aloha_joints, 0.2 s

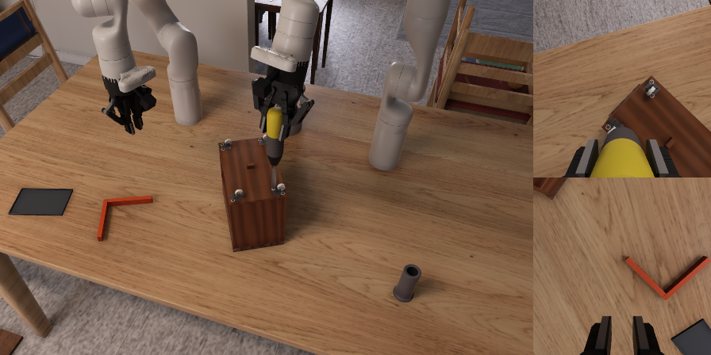R joints -38 22 -65 100 21 71 39, 427 -270 271, 0 0 -100, 94 -34 0, 17. L joints 6 9 -33 88 12 68 155, 453 97 378, 29 -9 -95, -28 -96 1, 37. Camera 1150 309 967, -67 -22 -71, -32 95 1
[0.104, 0.163, -0.581, 1.532, 0.214, 1.188, 2.705, 0.43, -0.672, 0.387, -1.128, 1.745, 0.368, 1.239, 0.674, 0.20]

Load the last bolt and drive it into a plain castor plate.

[0.104, 0.165, -0.581, 1.541, 0.214, 1.178, 2.704, 0.30, -0.671, 0.388, -1.128, 1.744, 0.367, 1.240, 0.674, 0.20]
